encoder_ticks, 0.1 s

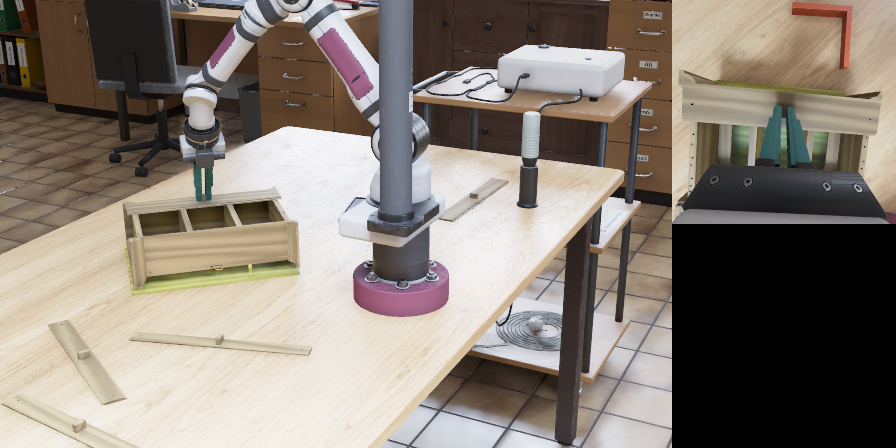R joints -5 31 108 -44 37 -110, 449 -29 877, 26 -27 -93, -72 -70 0, 7. Camera -715 1460 1517, 47 -81 -35, -87 -49 -2
1986,2398,3278,1552,2464,799,7

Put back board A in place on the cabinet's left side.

1985,2399,3278,1552,2462,800,21
